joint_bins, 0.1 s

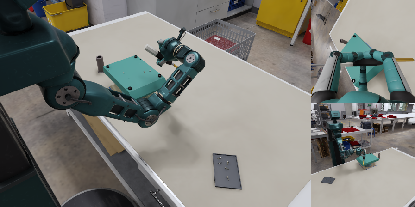R joints 5 41 91 94 -90 118, 579 181 258, 19 79 -58, 17 -61 -77, 15, tips 0 -7 143, 7 4 144, -28 16 153. Torso joints 546. Base. Camera -33 -556 813, 46 59 -67, 79 -61 1

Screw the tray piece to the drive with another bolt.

126 125 131 133 135 139 0 128 128 128 128 128 128 128 128 128 128 128 128 128
